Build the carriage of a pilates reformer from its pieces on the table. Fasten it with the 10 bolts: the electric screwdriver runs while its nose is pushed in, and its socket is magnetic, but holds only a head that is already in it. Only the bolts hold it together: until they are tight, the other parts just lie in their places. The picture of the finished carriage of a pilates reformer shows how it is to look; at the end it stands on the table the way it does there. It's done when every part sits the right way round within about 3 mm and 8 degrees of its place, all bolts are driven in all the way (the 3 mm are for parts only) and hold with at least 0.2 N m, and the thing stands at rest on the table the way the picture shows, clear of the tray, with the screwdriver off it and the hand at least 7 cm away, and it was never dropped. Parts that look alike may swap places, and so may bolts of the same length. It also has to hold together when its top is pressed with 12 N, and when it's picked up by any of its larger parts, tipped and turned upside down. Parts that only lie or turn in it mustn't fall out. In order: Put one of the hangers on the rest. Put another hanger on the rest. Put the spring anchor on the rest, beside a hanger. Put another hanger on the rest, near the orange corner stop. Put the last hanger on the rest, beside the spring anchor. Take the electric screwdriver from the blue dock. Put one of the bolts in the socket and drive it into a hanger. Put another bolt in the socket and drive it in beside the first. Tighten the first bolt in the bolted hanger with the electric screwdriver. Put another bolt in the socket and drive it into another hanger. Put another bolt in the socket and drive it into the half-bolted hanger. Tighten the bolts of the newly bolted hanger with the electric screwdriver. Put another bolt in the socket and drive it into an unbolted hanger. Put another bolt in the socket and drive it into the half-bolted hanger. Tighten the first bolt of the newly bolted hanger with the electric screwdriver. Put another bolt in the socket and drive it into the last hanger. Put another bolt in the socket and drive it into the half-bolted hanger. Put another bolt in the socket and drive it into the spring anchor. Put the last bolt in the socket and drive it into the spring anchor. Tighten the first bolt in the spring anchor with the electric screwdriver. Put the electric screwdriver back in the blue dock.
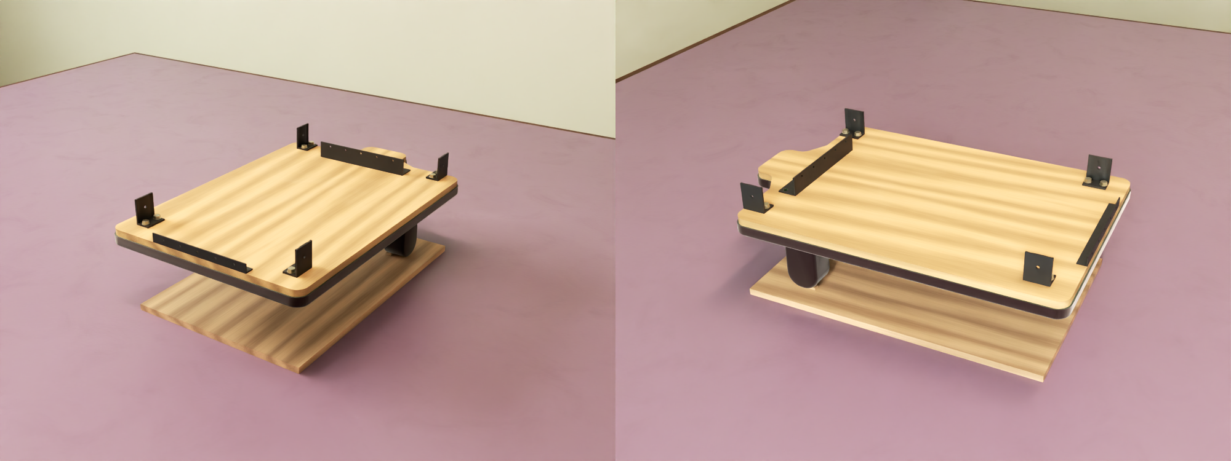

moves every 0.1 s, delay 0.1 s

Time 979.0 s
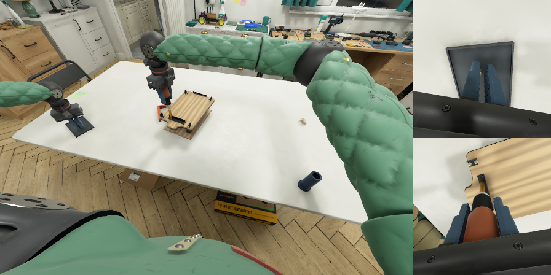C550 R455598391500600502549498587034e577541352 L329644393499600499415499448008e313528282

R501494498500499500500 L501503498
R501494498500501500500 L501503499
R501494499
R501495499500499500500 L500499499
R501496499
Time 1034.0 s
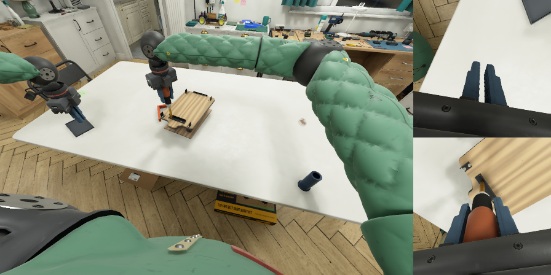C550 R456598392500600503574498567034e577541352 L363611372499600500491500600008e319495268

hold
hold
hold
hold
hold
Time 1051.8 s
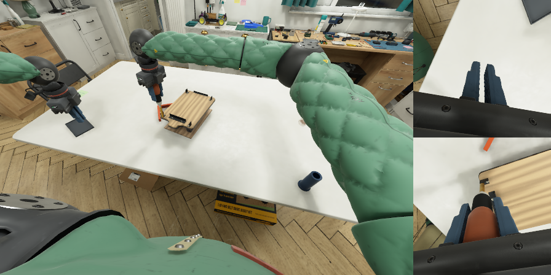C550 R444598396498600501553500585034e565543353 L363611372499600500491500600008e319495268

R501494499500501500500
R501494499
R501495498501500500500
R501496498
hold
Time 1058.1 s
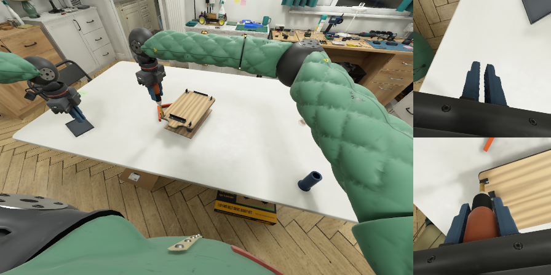C550 R444597396498600501552500585034e565542353 L363611372499600500491500600008e319495268

hold
hold
hold
hold
hold
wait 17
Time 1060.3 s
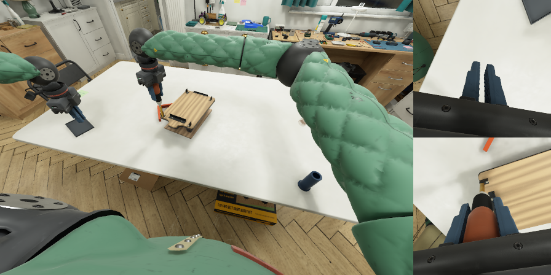C550 R444597396498600501552500585034e565542353 L363611372499600500491500600008e319495268

hold
hold
hold
hold
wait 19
R501496498
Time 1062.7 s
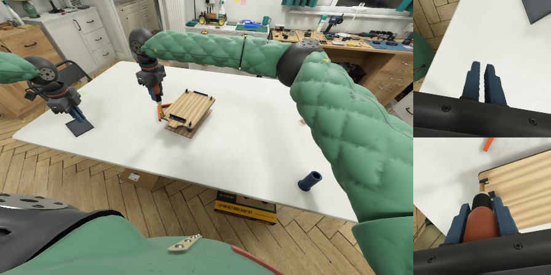C550 R444597396498600501552500585034e565542353 L363611372499600500491500600008e319495268

R501493499
R501487499
R502481497
R507474495500499500500
R513471494
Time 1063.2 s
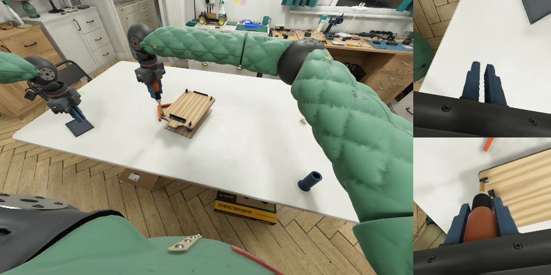C550 R444593396498600501552500585034e565540353 L363611372499600500491500600008e319495268

R523473491500499500500
R531480487500499499500
R539488485500499499500
R540495483500498499500
R533502485500498499500
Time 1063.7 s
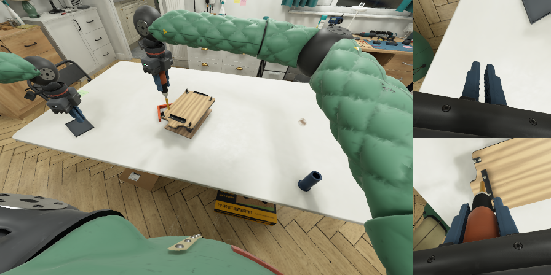C550 R455583392499600501551499586034e579534351 L363611372499600500491500600008e319495268

R524507489
R513510493500500499500
R506511495500500499500
R502509497
R501505498
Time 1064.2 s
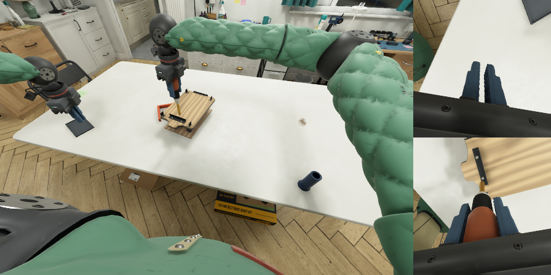C550 R467586386500600502549498587034e589536350 L363611372499600500491500600008e319495268

R501501498
hold
hold
R501498499
hold
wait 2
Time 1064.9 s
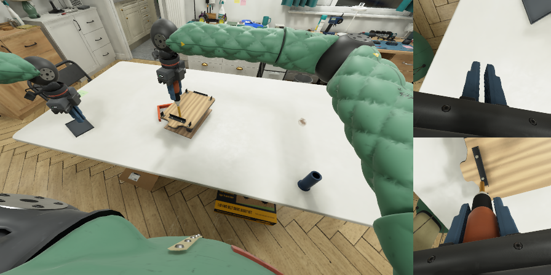C550 R468589386501600501549498587034e589538350 L363611372499600500491500600008e319495268

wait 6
R501501499
R501506500
R501509501500501500500
R501510500
R501508499
R501506499500501500500
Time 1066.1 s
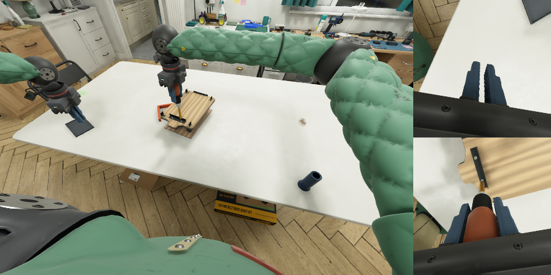C550 R468594387501600501550498587034e589540350 L363611372499600500491500600008e319495268

R501504499
R501502499
R501501499501501500500
R501501499
R500500498500501500500
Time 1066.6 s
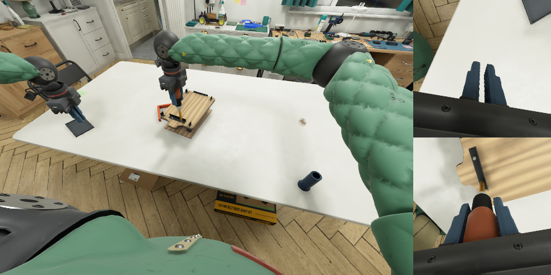C550 R468597387501600502551498586034e589541350 L363611372499600500491500600008e319495268

R500499498
R501499498
R502499499500501501500
R501499500
R500499501500501500500
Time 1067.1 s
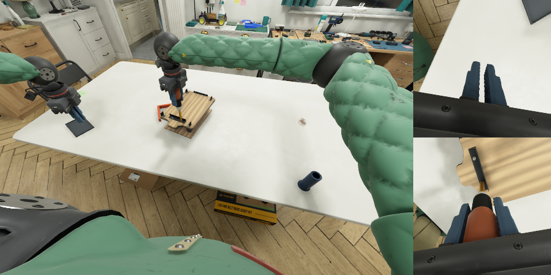C550 R468598387501600502552498585034e590542350 L363611372499600500491500600008e319495269

hold
R500500499501501500500
R501505499501501500500
R501511499
R501506499
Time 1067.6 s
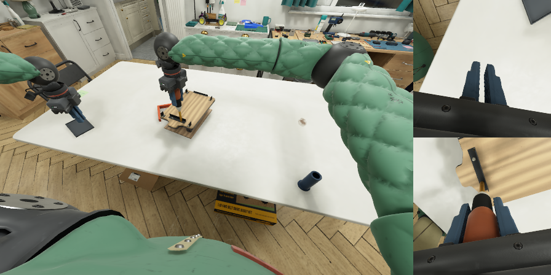C550 R468598387501600501554499584034e589542350 L363611372499600500491500600008e319495269

R501499499500501500500
R501496499500502500500
R501499499500500500500
R501500498
hold
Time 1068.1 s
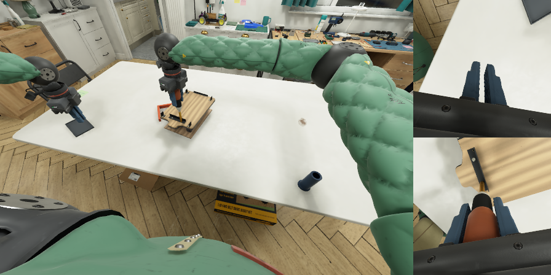C550 R468598387501600501555499584034e589543350 L363611372499600500491500600008e319495269

R501499498501500500500
hold
hold
hold
R501497499
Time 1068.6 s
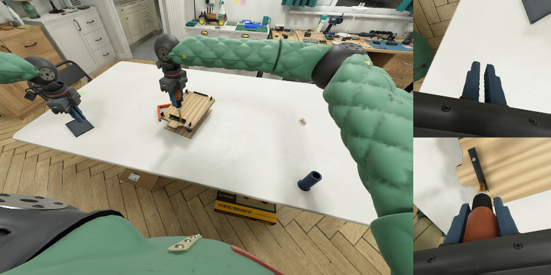C550 R468599387501600501553499585034e589543350 L363611372499600500491500600008e319495269

R501494499
R501493499500499500500
R500492499500498500500
hold
R500495498501501500500
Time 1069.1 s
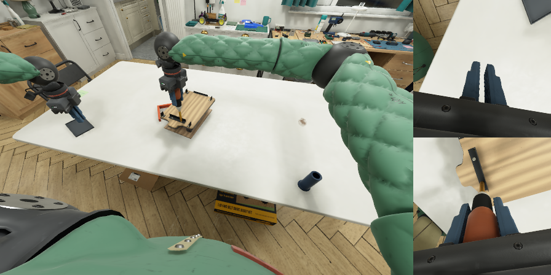C550 R468597387501600501552499585034e589542350 L363611372499600500491500600008e319495268

R501495499
R501494499500500500500
R501495499500499500500
hold
hold
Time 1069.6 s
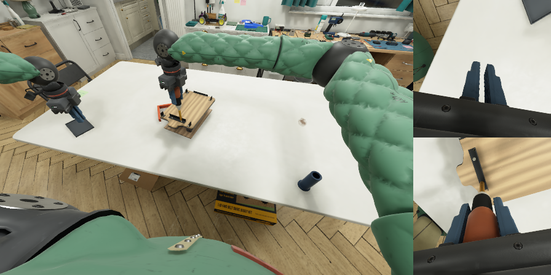C550 R468596387501600502552498585034e589541350 L363611372499600500491500600008e319495268

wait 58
R500494498
R500489498
R504483497
R508480495
R517479490
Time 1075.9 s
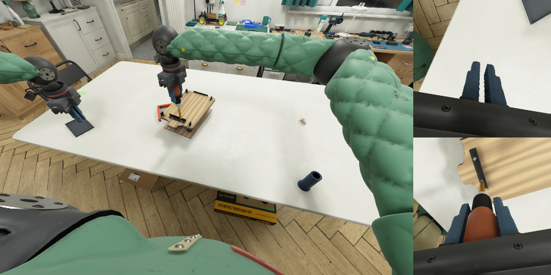C550 R468592387501600502552498585034e590539350 L363611372499600500491500600008e319495268

R527479484
R536482479
R542488476499500500500
R545493474
R546496472499499500500
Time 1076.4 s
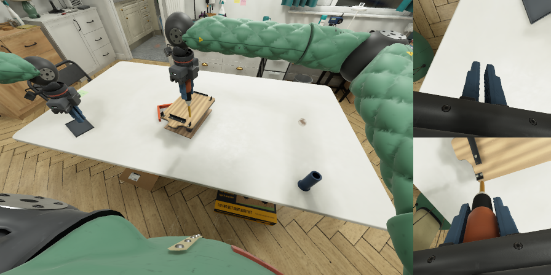C550 R483584378500600502552498585034e605535345 L363610372499600500491500600008e319495268

R547498472
R549500472
R550499472
R550498472
R548498473e541502472
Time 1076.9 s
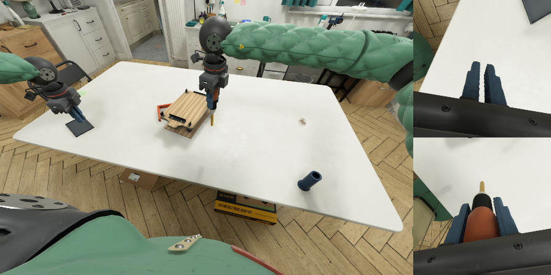C550 R508584364500600502551499586034e630537333 L363611372499600500491500600008e319495269

R549499473
R548499474499499500500
R549500475
R549501474e540504462
R549499473
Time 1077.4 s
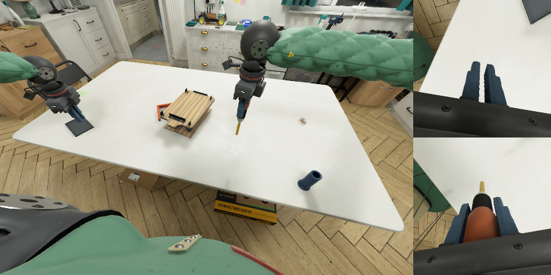C550 R530583352500600501550499586034e654538314 L362610372499600500491500600008e318495269

R548499473
R547502473
R547501474
R547500473499499500500e532504448
R544501474
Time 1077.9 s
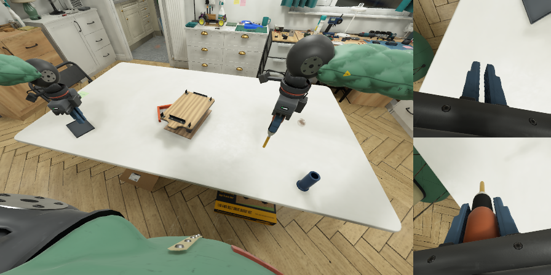C549 R558586337500600501550499586034e674542288 L362612373499600500491500600008e318496270

R543501475
R541501476
R537499479
R534499481
R531500483
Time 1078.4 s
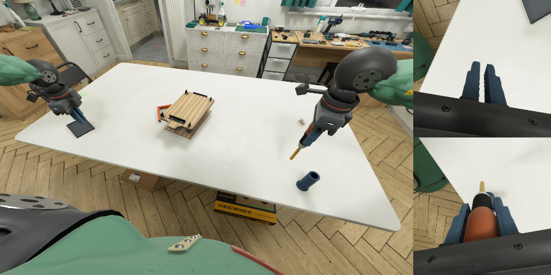C549 R578588325499600500550500587034e687545259 L362612373499600500491500600008e317497270

R529500483
R527500484
R525502485
R522505488
R517508491
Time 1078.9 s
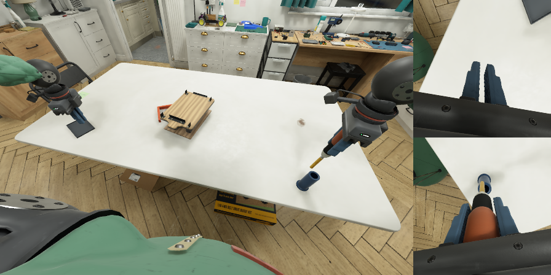C549 R594589316499600500550500587034e692547237 L362612373499600500491500600008e317497271

R511510494500499500500
R506510497
R502507498500500500500
R501504499
hold
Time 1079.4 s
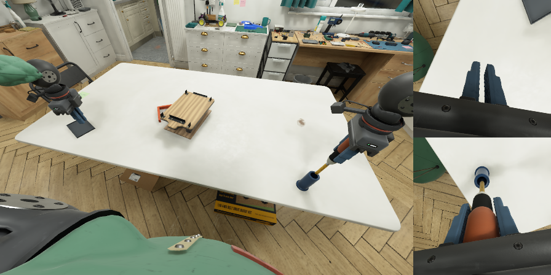C549 R599594314499600500549501587034e693549230 L361612373499600500491500600008e317497271

hold
hold
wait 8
R500500498
R500502498
R501506498
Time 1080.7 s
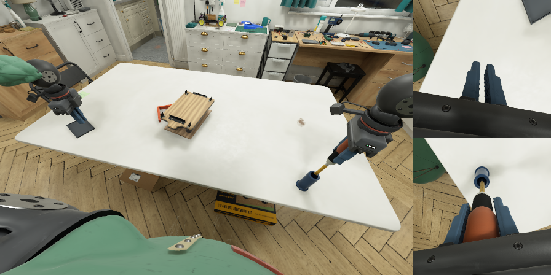C549 R599595314500600500549500587034e693549229 L361612373499600500491500600008e317497271

R501510499
R500516499
R499521499
R500525499
R501526498
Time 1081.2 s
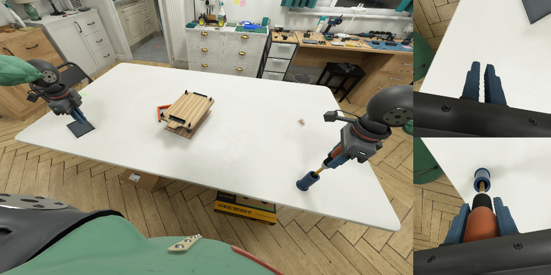C549 R599603314500600500549500587034e693551229 L361612373499600500491500600008e317497271

R501524498
R501523498
R501519499
R500514499
R500508499
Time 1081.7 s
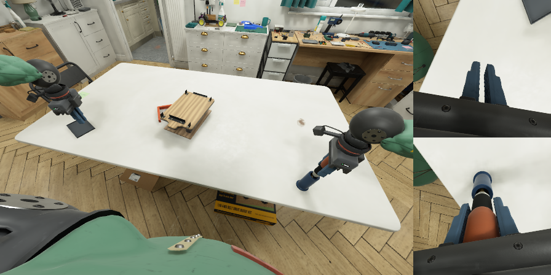C549 R599617314500600500549500587034e693556229 L361612373499600500491500600008e317497271

R500505498
R501503498
hold
hold
hold
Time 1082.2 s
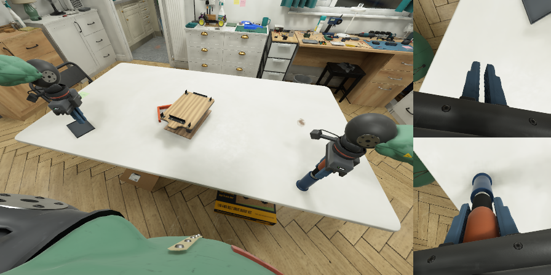C549 R599620314500600500549500587034e693557229 L361612373499600500491500600008e317497271

hold
hold
R500499499500500500521
R500500499
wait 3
R501497498
R501494498
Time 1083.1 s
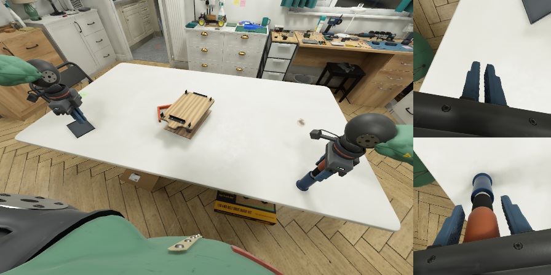C549 R599620314500600500549500587055e693557229 L362612373499600500491500600008e317497271

R501485499e500493502
R501475499 Le499504503
R500467499e500489503
R500463498 Le499507502
R501463499e500487504
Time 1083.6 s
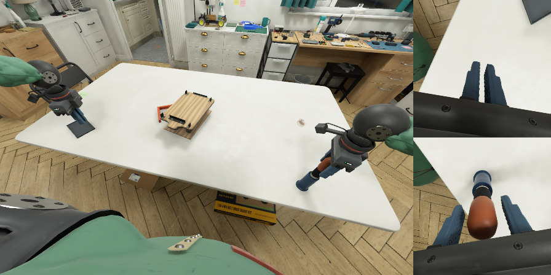C549 R599611313500600500549500587055e693555229 L362613373499600500491500600008e317498271

R501471498
R502477500
R501488499
R500493499
R500496499
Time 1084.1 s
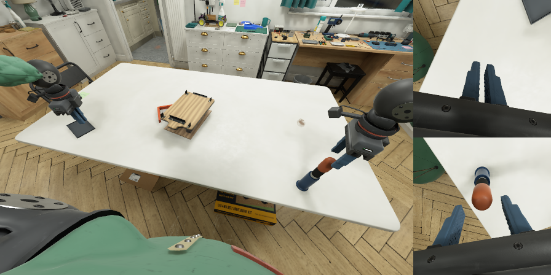C549 R599597313500600500549500587055e693550229 L362612373499600500491500600008e317497271

hold
hold
hold
hold
hold
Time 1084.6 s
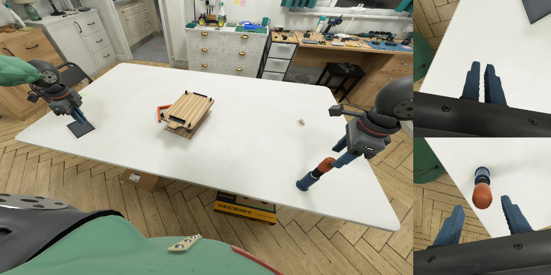C549 R599596314500600500549500587055e693550229 L362612373499600500491500600008e317497271

hold
hold
hold
hold
hold
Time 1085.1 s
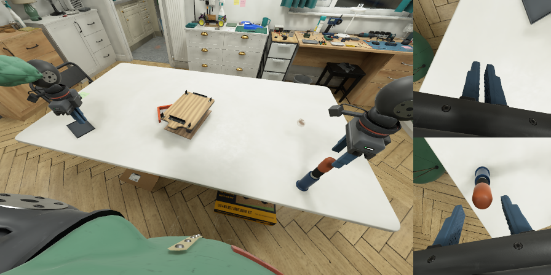C549 R599596313500600500549500587055e693550229 L362612373499600500491500600008e317497271

done
